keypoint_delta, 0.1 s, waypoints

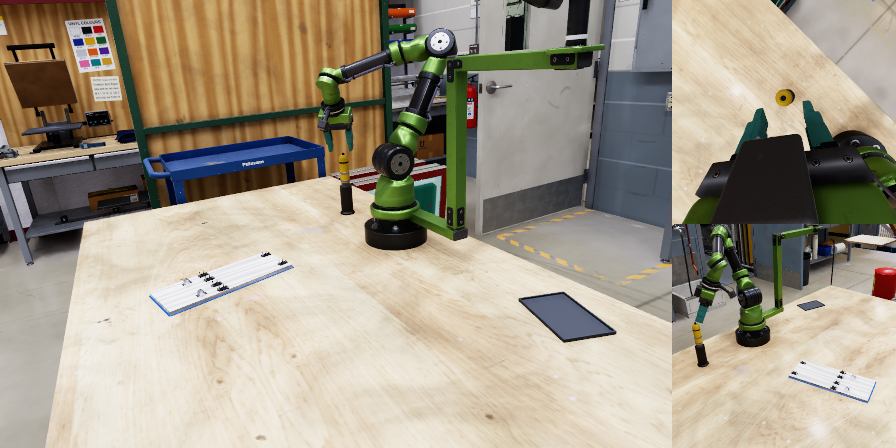R -5 247 1418, 9 91 41, 98 0 -21, 52. Camera 473, -3 33 94, 100 8 0

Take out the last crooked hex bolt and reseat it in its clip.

R479497486500501500500501500
